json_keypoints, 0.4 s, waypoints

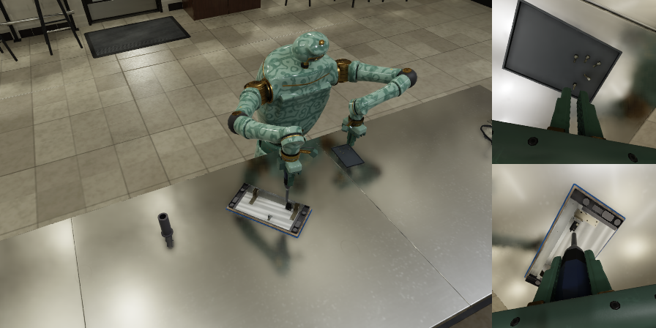R 640 -343 193, -1 1 -100, 99 -14 -2, 30. L 430 126 48, -1 1 -100, -99 -12 1, 10. Base. Camera 1472 -873 1192, -67 29 -68, 41 91 -2
{"right": {"points": [641.8, -344.9, 312.8, 615.5, -340.0, 193.2, 664.7, -346.8, 192.5]}, "left": {"points": [431.0, 125.5, 168.1, 415.2, 124.4, 48.2, 445.3, 128.1, 48.0]}, "base": [0.0, 0.0, 0.000]}

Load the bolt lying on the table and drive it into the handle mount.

{"right": {"points": [642.2, -344.5, 299.4, 630.6, -341.7, 179.6, 650.4, -344.5, 179.2]}, "left": {"points": [429.5, 127.6, 139.6, 413.6, 126.4, 19.7, 443.8, 130.1, 19.5]}, "base": [0.0, 0.2, 0.000]}
